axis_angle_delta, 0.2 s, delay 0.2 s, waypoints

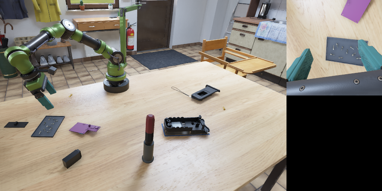R -116 -442 148, 17 27 -95, 52 -84 -15, 94. Camera 453 -982 584, -22 83 -52, 96 28 3

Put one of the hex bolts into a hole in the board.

position: -2.9 -2.4 -1.9; rotation: -0.19 -0.58 -0.79 13.3
